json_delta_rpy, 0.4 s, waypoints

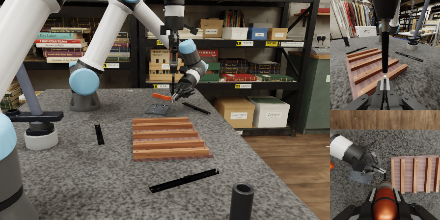R 469 212 275, 0 -1 -100, 0 -100 1, 34. L 485 230 100, -53 -77 -34, -82 57 0, 2. Camera 337 -841 379, 9 95 -30, 100 -9 1

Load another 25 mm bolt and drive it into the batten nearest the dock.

{"right": {"position": {"x": 0.8, "y": 0.6, "z": -7.5}, "grip": 0.29}, "left": {"position": {"x": 0.1, "y": 0.0, "z": 0.1}, "grip": 0.00}}
